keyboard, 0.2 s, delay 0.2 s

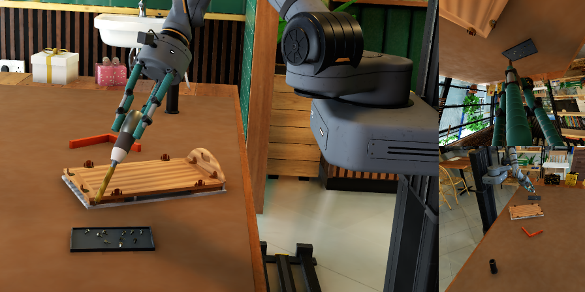R -153 354 1289, -32 75 -57, 88 47 12, 37. Base. Camera 528, 2 28 96, 100 -6 0

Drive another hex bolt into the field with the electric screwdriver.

> a8 r12 w5 i7 q3 l2 x17
